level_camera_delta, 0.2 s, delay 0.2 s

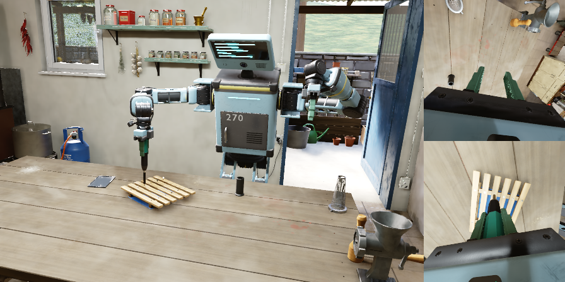R -315 482 1529, 0 100 0, 30 0 95, 29. L 422 249 1359, -10 91 -41, -22 -42 -88, 44. Base. Camera 691, 1 26 97, 100 -3 0

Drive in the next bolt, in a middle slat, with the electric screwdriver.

R498509500500500500471 L500500500 B500500500
